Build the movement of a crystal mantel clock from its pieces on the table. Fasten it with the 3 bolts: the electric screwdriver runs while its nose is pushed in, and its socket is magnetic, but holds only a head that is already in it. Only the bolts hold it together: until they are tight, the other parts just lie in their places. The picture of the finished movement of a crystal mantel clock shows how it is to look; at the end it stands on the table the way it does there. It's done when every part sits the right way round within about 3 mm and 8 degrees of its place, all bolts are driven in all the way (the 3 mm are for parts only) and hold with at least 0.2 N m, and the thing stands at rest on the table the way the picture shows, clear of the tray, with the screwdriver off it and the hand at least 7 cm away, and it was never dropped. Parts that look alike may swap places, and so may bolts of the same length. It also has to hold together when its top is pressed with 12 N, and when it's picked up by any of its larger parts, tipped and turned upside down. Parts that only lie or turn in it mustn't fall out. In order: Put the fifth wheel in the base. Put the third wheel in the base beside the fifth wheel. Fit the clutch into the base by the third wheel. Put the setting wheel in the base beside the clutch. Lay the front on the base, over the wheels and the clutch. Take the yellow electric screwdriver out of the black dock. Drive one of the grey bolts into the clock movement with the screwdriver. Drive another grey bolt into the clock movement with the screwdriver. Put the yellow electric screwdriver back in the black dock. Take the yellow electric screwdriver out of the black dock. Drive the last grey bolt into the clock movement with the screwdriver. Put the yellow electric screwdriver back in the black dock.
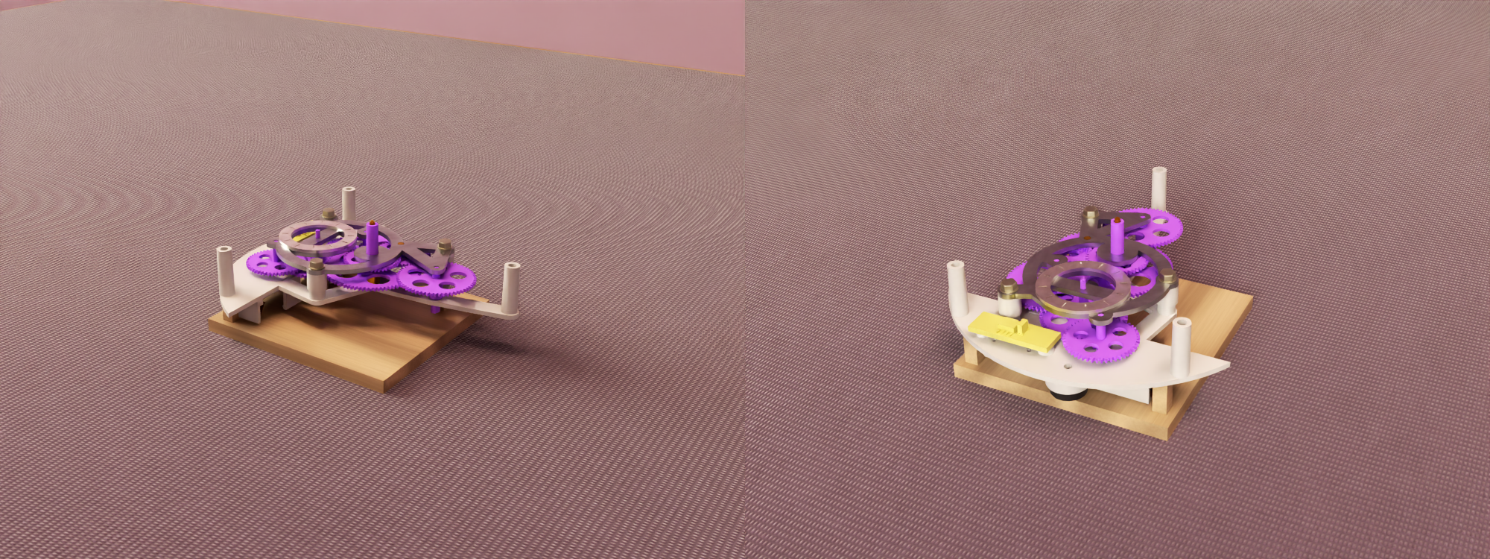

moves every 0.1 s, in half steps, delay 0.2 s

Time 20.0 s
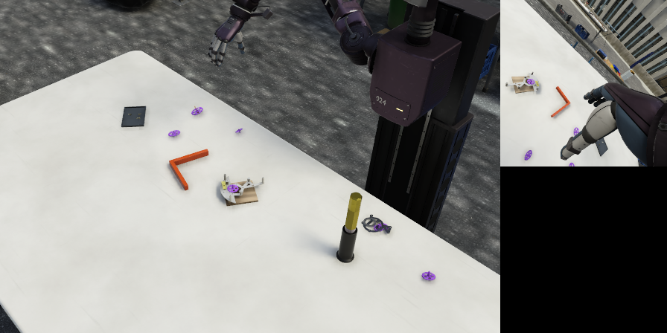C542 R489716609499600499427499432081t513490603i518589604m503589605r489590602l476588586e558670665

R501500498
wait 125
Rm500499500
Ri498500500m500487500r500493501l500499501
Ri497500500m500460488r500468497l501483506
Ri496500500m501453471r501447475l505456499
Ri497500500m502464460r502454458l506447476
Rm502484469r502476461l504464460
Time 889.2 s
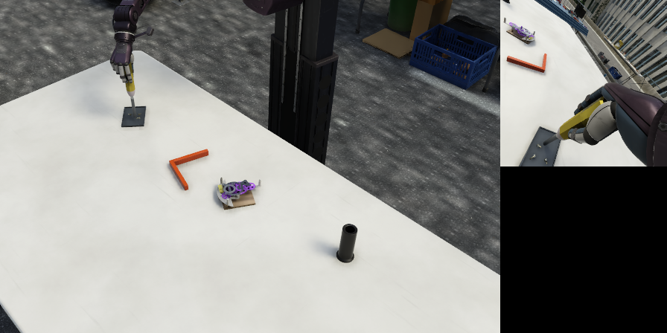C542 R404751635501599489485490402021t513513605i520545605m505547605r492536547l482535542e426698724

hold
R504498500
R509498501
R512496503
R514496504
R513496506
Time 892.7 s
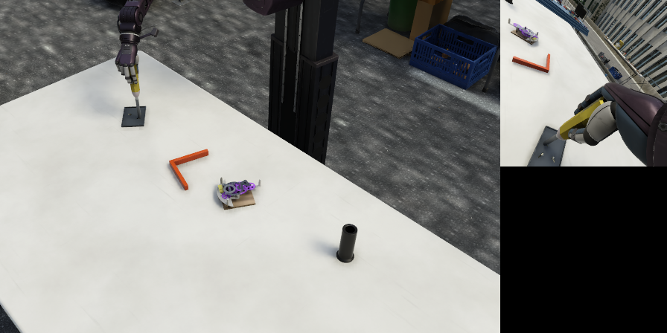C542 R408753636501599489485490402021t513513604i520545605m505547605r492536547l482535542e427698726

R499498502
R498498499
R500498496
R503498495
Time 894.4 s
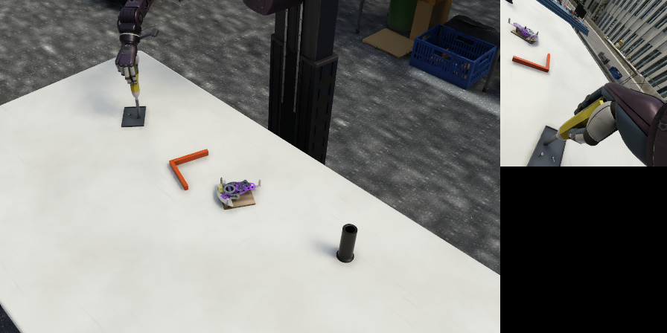C542 R407753636501599489486490402021t513513604i520545605m505547605r492536547l482535542e428700726

R499498497
R496498491
R496496483
R496496481
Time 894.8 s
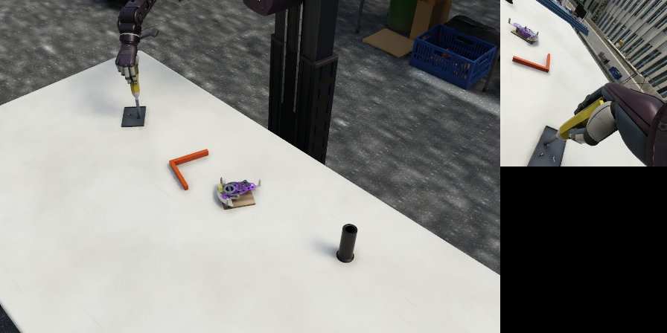C542 R407754636501599489485490402021t513513604i520545605m505547605r492536547l482535542e429702726

R495498485
R498498492
hold
R503496499
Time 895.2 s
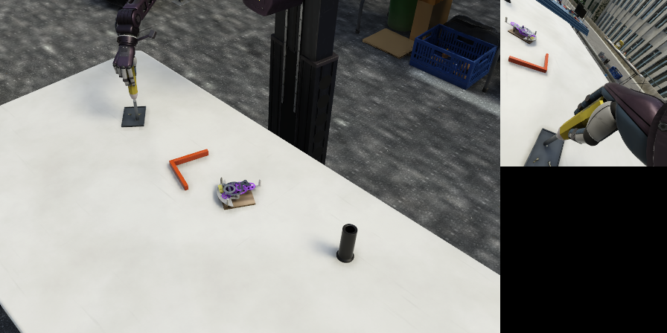C542 R406754633501599490485490402021t513513604i520545605m505547605r492536547l482535542e429703723

hold
hold
hold
hold
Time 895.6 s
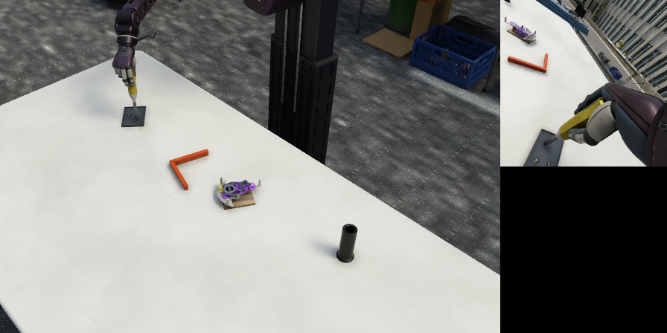C542 R406753633501599489485490402021t513513604i520545605m505547605r492536547l482535542e429703722

hold
R500488500
R494476501498500499500
R478472501
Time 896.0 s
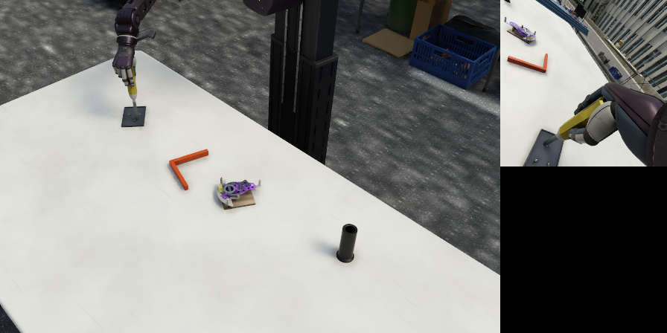C542 R406753633501599489485490402021t513513604i520545605m505547605r492536547l482535542e429703722

R461480499
R448488496
R448492493
R455494493500500500500
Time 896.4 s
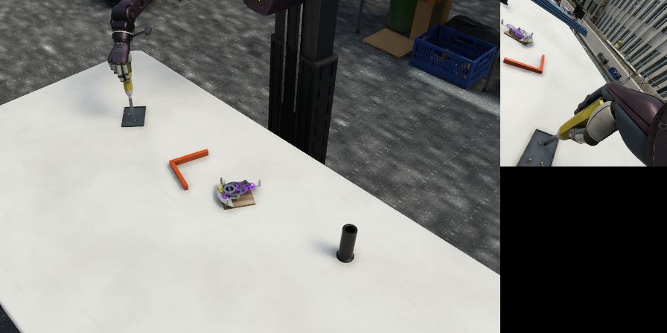C542 R401750633502599489485489402021t513513604i520545605m505547605r492536547l482535542e427701722

R462494493
R473498495
R483502497
hold
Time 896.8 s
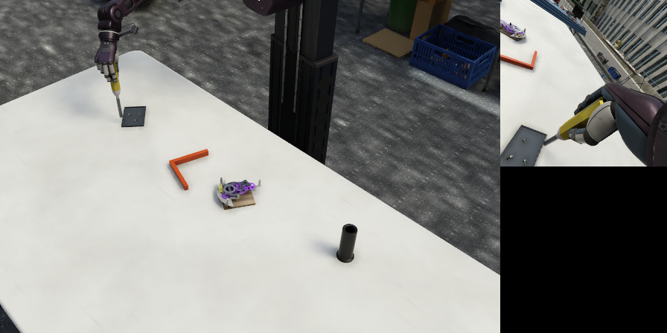C542 R391749632502599488485489402021t513513604i520545605m505547605r492536547l482535542e426701716

R498498499
hold
R503496499
hold
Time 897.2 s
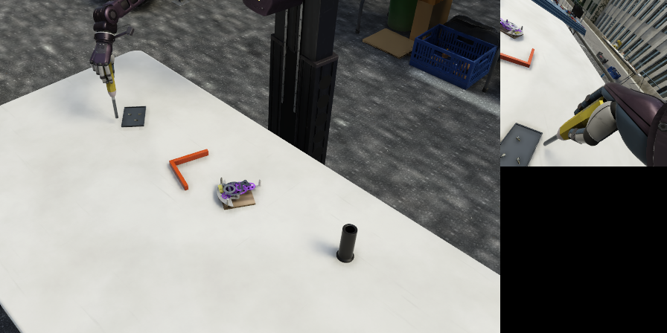C542 R389750632502599488485489402021t513513604i520545605m505547605r492536547l482535542e425701714

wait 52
R511498502t500512498
R522498509
R535498515
R545498519
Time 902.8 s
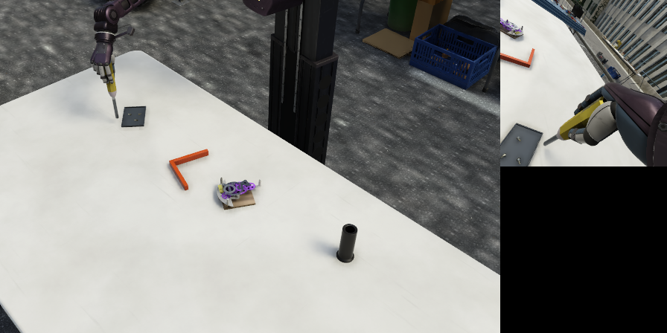C542 R390750632502599488485489402021t513513604i520545605m505547605r492536547l482535542e426701715

R551500520
R556500520
R551500520501500498500
R546500517
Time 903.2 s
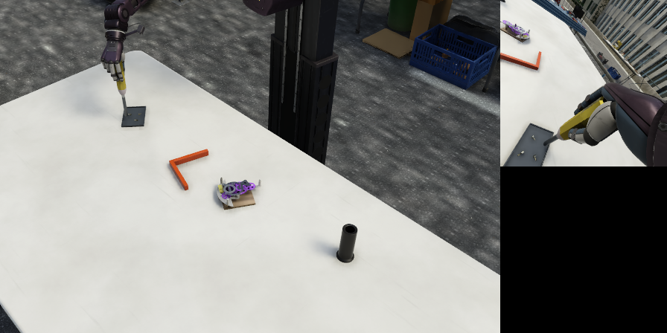C542 R398750636502599488485489402021t513513604i520545605m505547605r492536547l482535542e427701721

R540500515e506492525
R535500512m499491495
R524502508
R514508504
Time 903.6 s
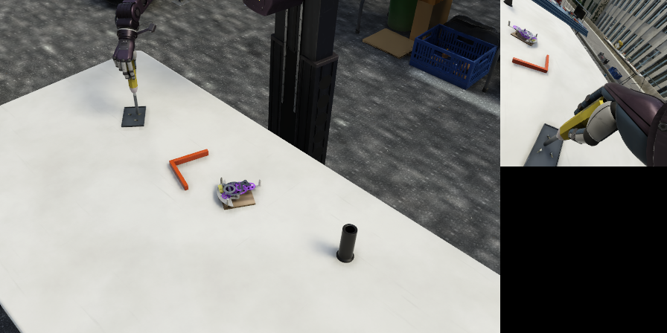C542 R407751639502599489485489402021t513513604i520545605m505547605r492536547l482535542e429701728

R509508501
hold
R503498499
hold
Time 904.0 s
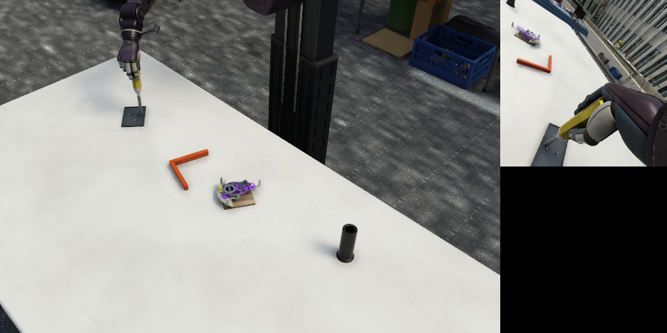C542 R409752640503599489485489402021t513513604i520545605m504547605r492536547l482535542e430701730

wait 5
R503500499
R503506499
R500508500t499512498
R496506502
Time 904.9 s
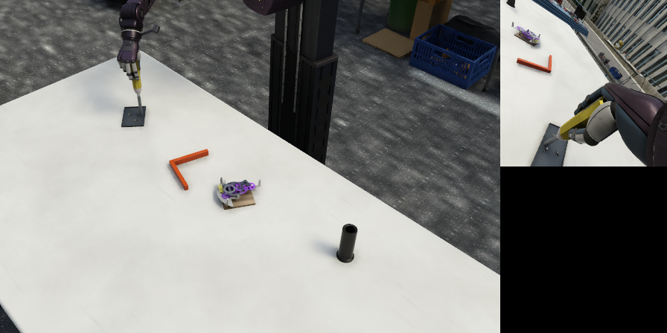C542 R409752640503599489485489402021t513513604i520545605m504547605r492536547l482535542e430701730

R493502503
R492500505
R491498506
R491498511t500512499
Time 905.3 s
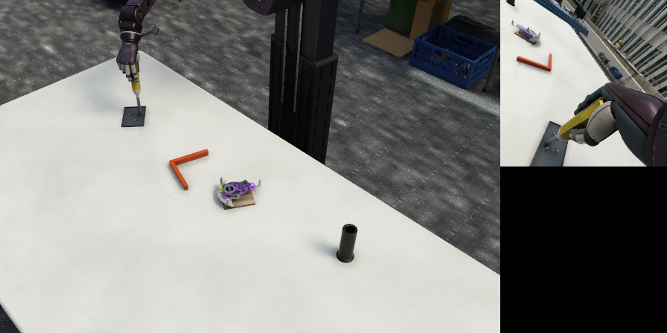C542 R408754641503599489485489402021t512512604i520545605m504547605r492536547l482535542e430701729

R493498512
R494498513m500492496
R495498511
R497496512
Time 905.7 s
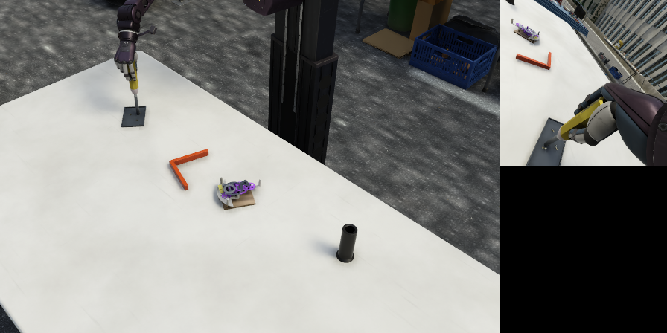C542 R405754643503599489485489402021t512512604i520545605m504547605r492536547l482535542e430701730

R502496513t501512498
R504496512
R505498508
R502498504
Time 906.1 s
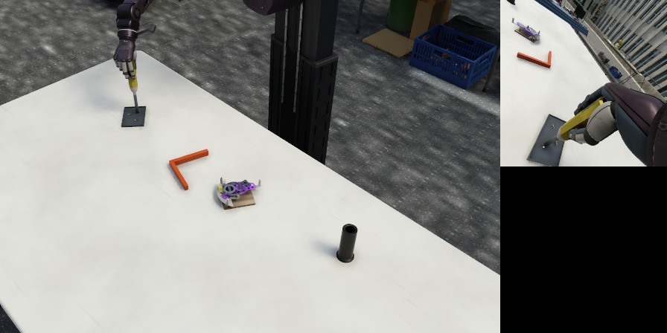C542 R405754645503599489485489402021t512512604i520545605m504547605r492536547l482535542e431700732

hold
hold
hold
hold
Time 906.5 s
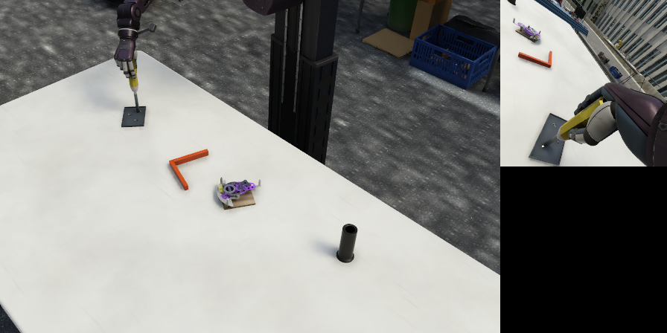C542 R405754646503599489485489402021t512512604i520545605m504547605r492536547l482535542e431700733

hold
hold
hold
R501488498i498495498
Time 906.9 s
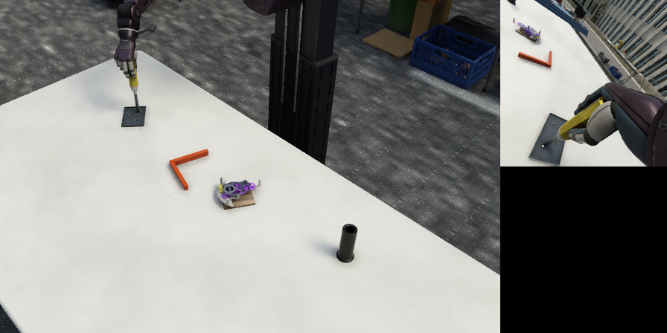C542 R405754646503599489485489402021t512512604i520545605m504547605r492536547l482535542e431700733

R502474497
R493468489
R477472476
R464482463
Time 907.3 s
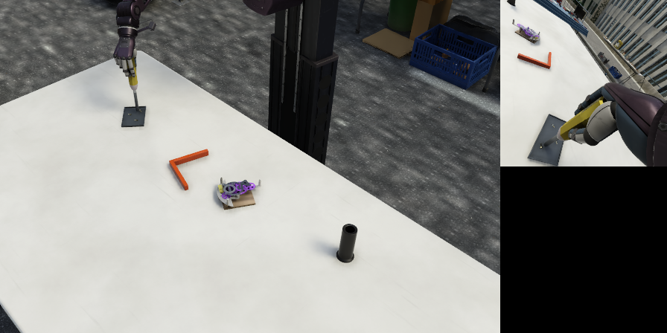C542 R405752646503599489485489402021t512512604i519545605m504547605r492536547l482535542e431699733

R457490459t500512498
R459494460
R462494462
R469494467
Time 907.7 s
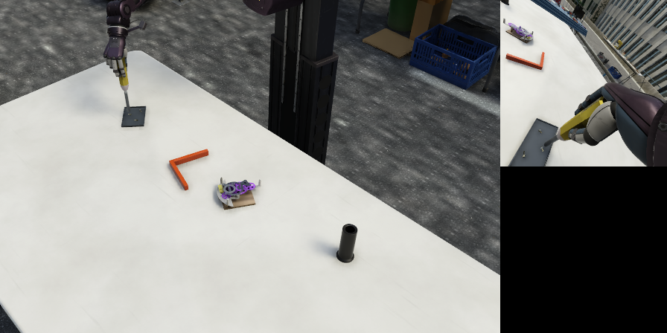C542 R397749639503599489485489402021t512512604i519545605m504547605r492536547l482535542e428699726

R474496470
R482498477
R488502485
R495502492
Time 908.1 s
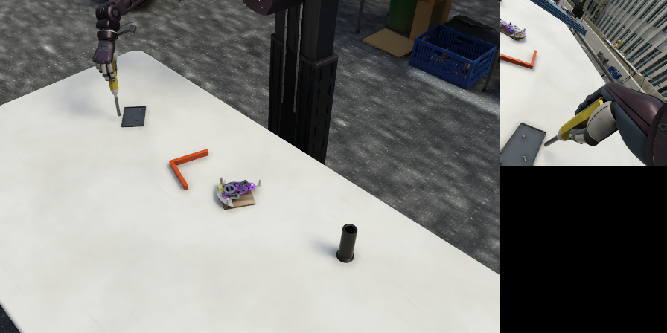C542 R390749633503599489485489402021t512512604i519545605m504547605r492536547l482535542e426700717

hold
hold
R503496499
hold
hold
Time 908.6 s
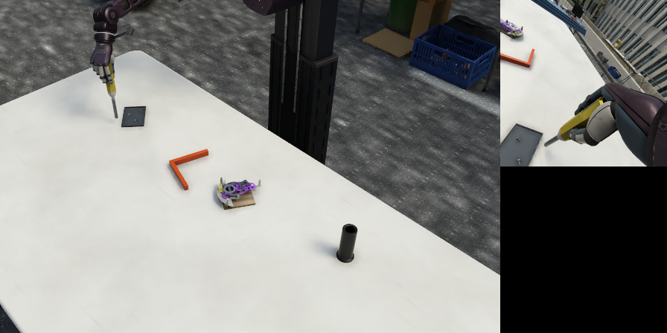C542 R389750631503599489485489402021t512512604i519545605m504547605r492536547l482535542e425701714

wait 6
Rt499512498
hold
hold
Rt500512498
hold
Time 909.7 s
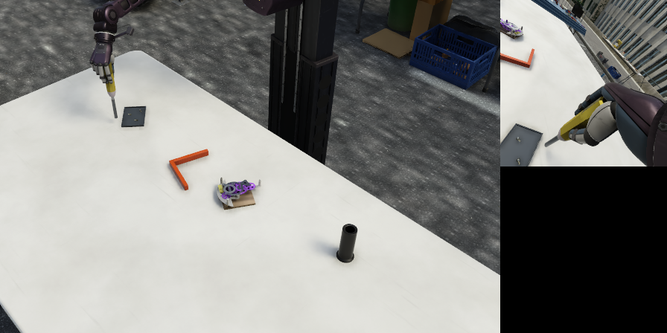C542 R389750631503599489485489402021t512512604i519545605m504547605r492536547l482535542e425701714

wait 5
Rt501512499
hold
hold
hold
hold
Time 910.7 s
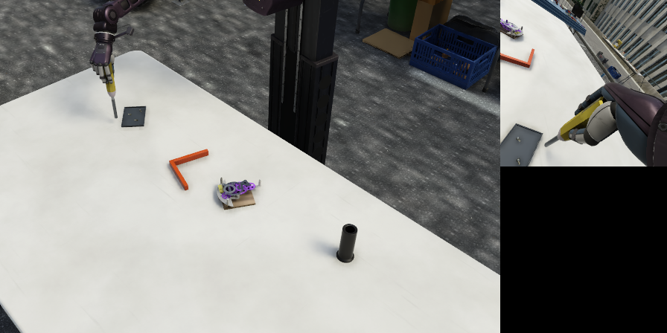C542 R389750631503599489485489402021t512512604i519545605m504547605r492536547l482535542e425701714

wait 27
Rt501513498i499496498
hold
hold
Rt500512498
hold
hold
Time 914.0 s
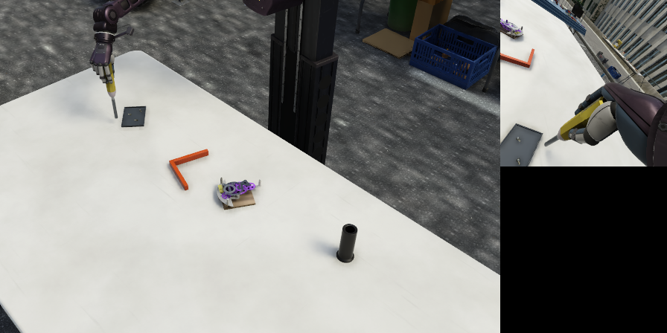C542 R389750631503599489485489402021t512513604i519545605m504547605r492536547l482535542e425701714

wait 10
Rt499512498
hold
hold
hold
hold
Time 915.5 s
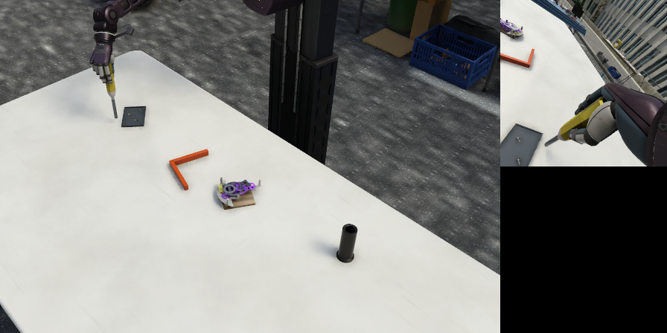C542 R389750631503599489485489402021t512513604i519545605m504547605r492536547l482535542e425701714

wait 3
R512498507
R522498518t500512498
R535500531
R544500539501500498500e508490555
R545500542499500497500
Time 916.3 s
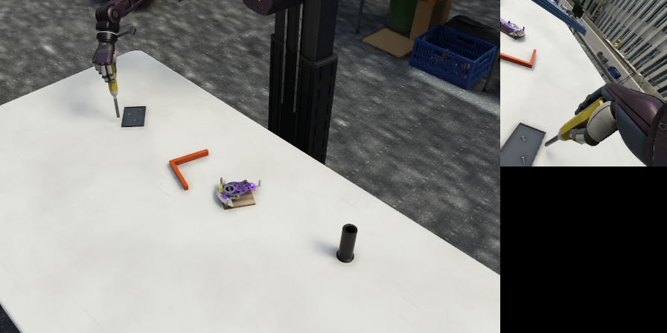C542 R391750634502599489485489402021t512513604i519545605m504547605r492536547l482535542e426701716

R541498540i500496499
R537498535
R533498530
R525502520
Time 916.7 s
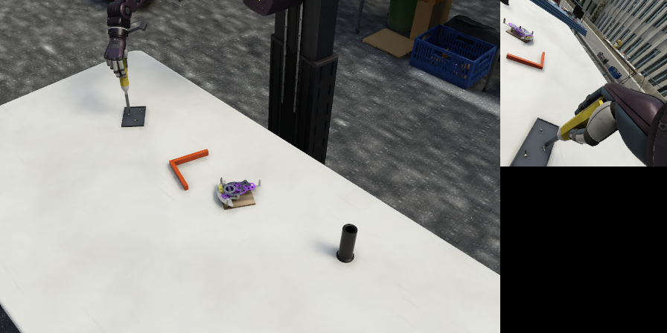C542 R399750642503599488485489402021t512513604i520545605m504547605r492536547l482535542e428699727

R518508513501500498500
hold
R504502500
Ri499496498
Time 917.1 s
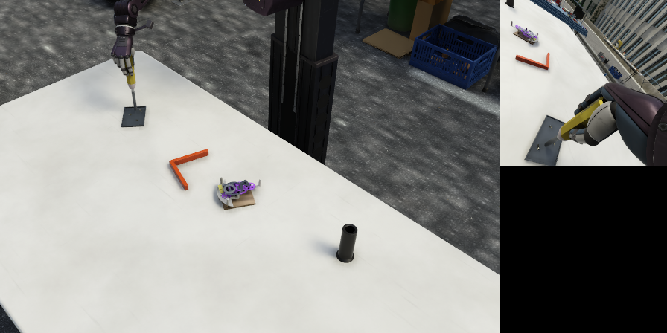C542 R403751646504599489485489402021t512512604i520545605m504547605r492536547l482535542e430698732

R503498499t501513498
hold
hold
hold
hold
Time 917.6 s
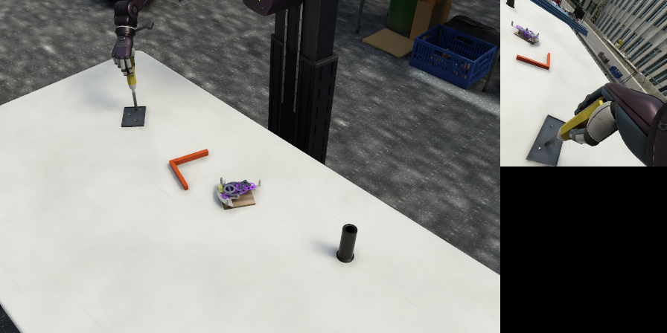C542 R404752646504599489485489402021t512513604i520545605m504547605r492536547l482535542e430699732

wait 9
Ri499495499
hold
hold
Ri498495498
hold
hold
hold
hold
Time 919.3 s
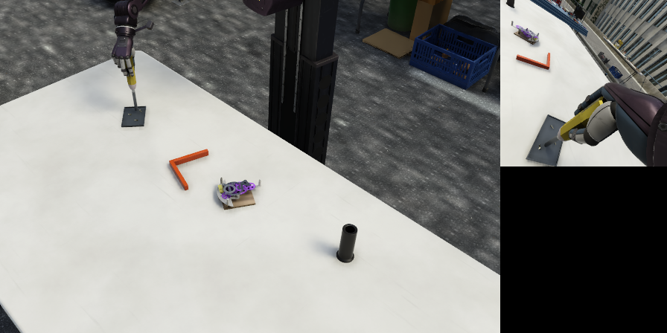C542 R404752646504599489485489402021t512513604i520545605m504547605r492536547l482535542e430699732

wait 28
R504498500
R507498504
R510498506
R512498507
R512498507
R510498506
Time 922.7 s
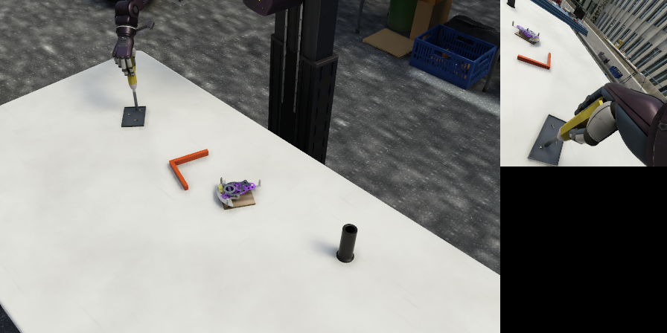C542 R404752646504599489485489402021t512513604i520545605m504547605r492536547l482535542e430698733

R508498505
R507500504
R505500503
R504500500
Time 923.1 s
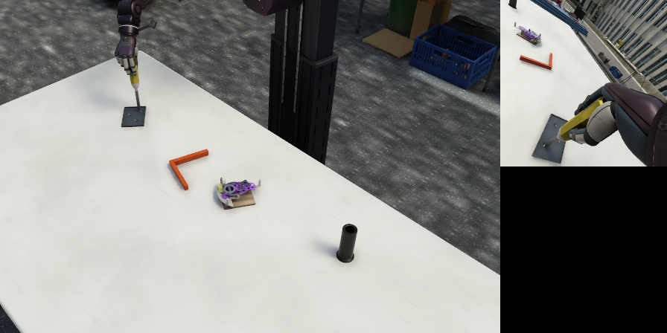C542 R406752648504599489485489402021t512513604i520545605m504547605r492536547l482535542e431698735

R503500499
R503500499
R503500499
R503502499
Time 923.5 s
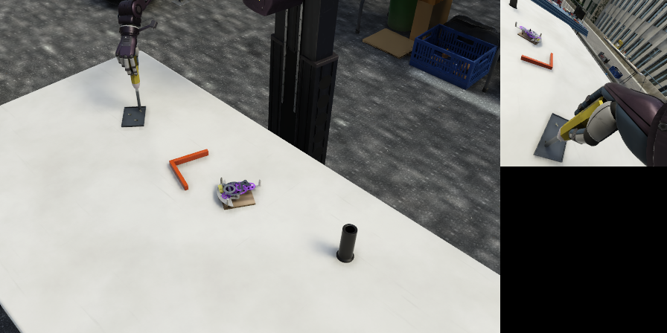C542 R406753648504599489485489402021t512513604i520545605m504547605r492536547l482535542e431698735

hold
R503502499
R503502499
R503498499
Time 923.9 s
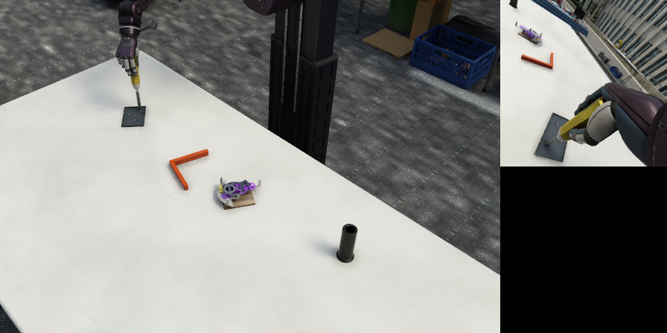C542 R406753648504599489485489402021t512513604i520545605m504547605r492536547l482535542e431698735

hold
hold
hold
hold
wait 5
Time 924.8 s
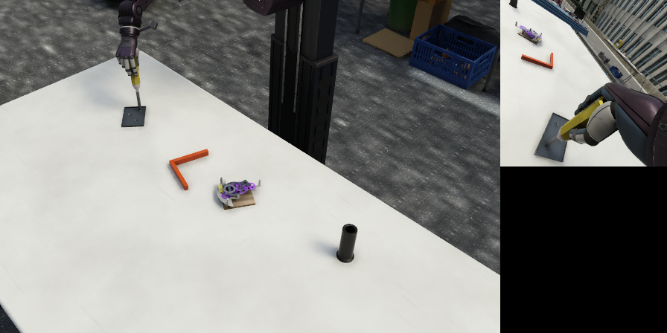C542 R406753648504599489485489402021t512513604i520545605m504547605r492536547l482535542e432698735

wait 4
R504496498
R506498499
R503498502
R501498503
R497498501
R498498496
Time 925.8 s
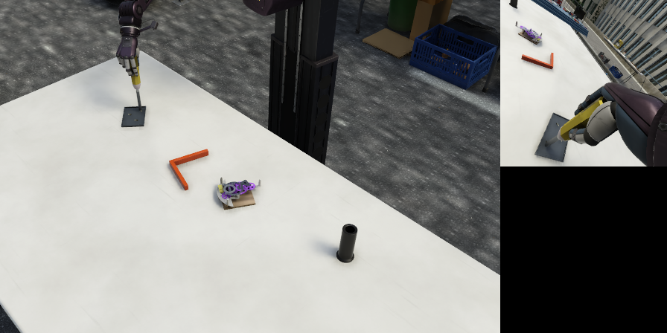C542 R407753649504599489485489402021t512513604i520545605m504547605r492536547l482535542e432698736

R501498494
hold
R504498500
hold
